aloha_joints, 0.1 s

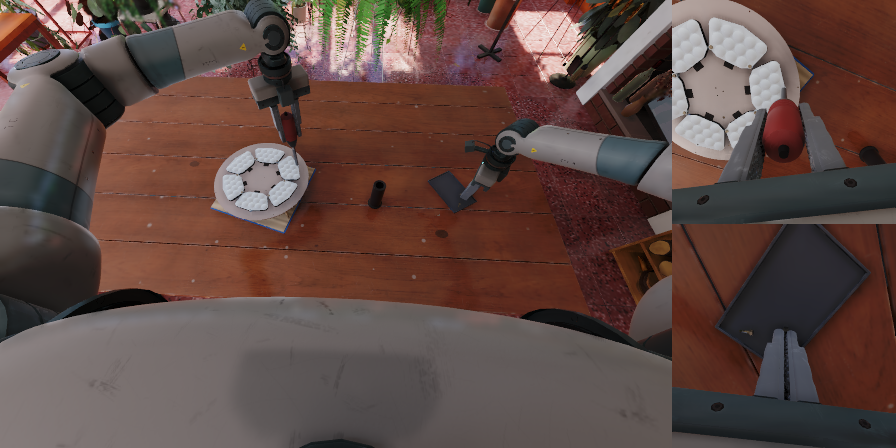R joints 71 56 -100 90 -102 64 -22, 581 -420 15, 0 0 -100, 87 -50 0, 2. L joints 80 32 -83 95 -99 93 -89, 638 156 206, 0 0 -100, 49 -87 0, 36. Torso joints 768. Base. Camera 118 2 712, 43 2 -90, 5 -100 0
[1.388, 0.556, -1.443, 1.651, -1.729, 1.616, -1.546, 0.28, 1.234, 0.974, -1.750, 1.565, -1.781, 1.116, -0.386, 0.01, 0.768, 0.000, 0.000, 0.000]

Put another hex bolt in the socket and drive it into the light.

[1.391, 0.557, -1.442, 1.650, -1.727, 1.618, -1.548, 0.00, 1.233, 0.972, -1.751, 1.562, -1.781, 1.117, -0.386, 0.00, 0.768, 0.000, 0.000, 0.000]
